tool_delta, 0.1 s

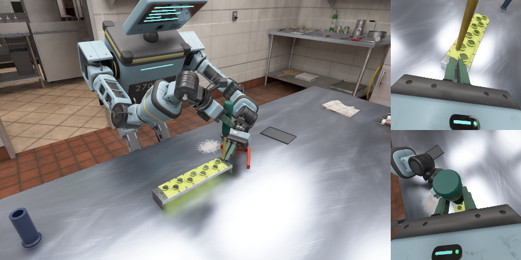R 112 375 717, 66 70 27, 38 0 -92, 29. L 118 545 738, -47 52 -71, -83 0 55, 7. Base. Camera 601, 0 49 87, 100 0 0

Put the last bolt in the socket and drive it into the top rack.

R497515497478500521471 L496501503500499500501 B500500500
